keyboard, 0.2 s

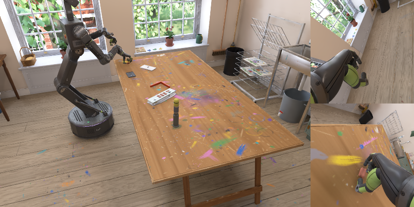R -337 978 2340, 13 97 -20, 83 0 56, 28, tips 16 17 107, 16 77 108, 6 43 74, -10 40 66, -21 39 59. L -534 858 2630, 0 100 0, -53 0 -85, 17, tips 17 -24 106, 17 -69 107, 7 -44 74, -10 -40 66, -21 -39 60. Base. Camera 980, -2 55 84, 100 3 0

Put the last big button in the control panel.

R> a1 f1 w1 i11 j8 x1
